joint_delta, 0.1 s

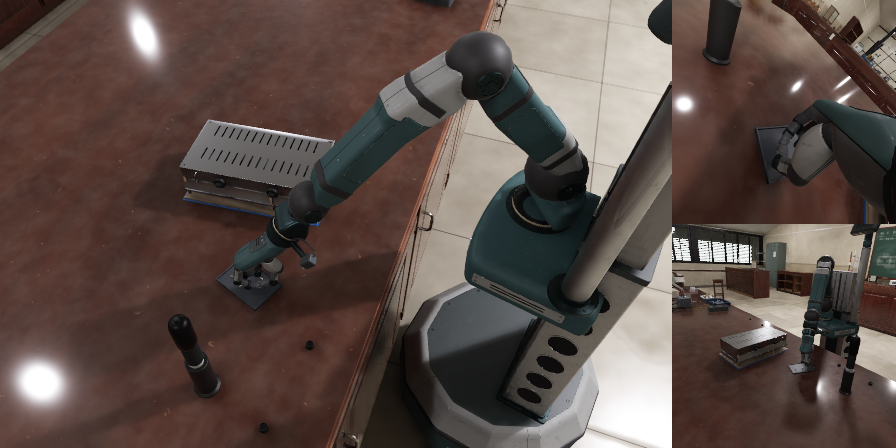R joints -45 32 106 5 10, 468 430 14, -7 8 -99, 80 60 -1, 0, tips 18 39 106, 20 51 108, 7 44 67. Torso joints 466. Base. Camera 13 847 944, 34 -53 -78, -84 -53 -1

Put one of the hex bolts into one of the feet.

R492492521479533500t500503499i500497498m500500500 B500500500
